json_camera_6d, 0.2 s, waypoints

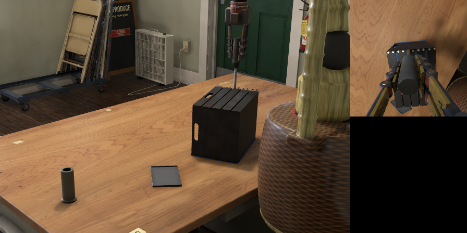R 238 -243 1957, -1 94 34, 90 16 -40, 30. Base. Camera 778, 1 -94 -34
{"arm": {"position": [0.238, -0.243, 1.957], "rotation": [0.432, -0.304, 0.849, 0.902, 0.155, -0.403], "gripper": 0.030}, "base": [0.000, 0.000, 0.000]}

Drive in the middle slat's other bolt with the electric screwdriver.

{"arm": {"position": [0.239, -0.248, 1.956], "rotation": [0.432, -0.304, 0.849, 0.902, 0.153, -0.405], "gripper": 0.015}, "base": [0.000, 0.000, 0.000]}
